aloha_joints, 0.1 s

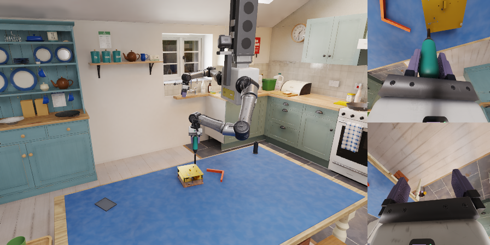R joints 73 102 -78 128 84 -76 37, 330 -499 453, 17 -3 -98, -17 -99 0, 94. L joints 33 43 -46 110 53 -101 121, 452 247 270, 0 0 -100, 95 -30 0, 36. Torso joints 696. Base. Camera 944 1712 912, -25 -92 -31, -96 27 -1
[0.576, 0.743, -0.803, 1.921, 0.927, -1.755, 2.106, 0.39, 1.276, 1.781, -1.357, 2.228, 1.465, -1.333, 0.642, 1.00, 0.696, 0.000, 0.000, 0.000]

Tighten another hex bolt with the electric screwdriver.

[0.574, 0.742, -0.804, 1.920, 0.924, -1.753, 2.107, 0.00, 1.275, 1.781, -1.357, 2.228, 1.465, -1.333, 0.642, 1.00, 0.696, 0.000, 0.000, 0.000]
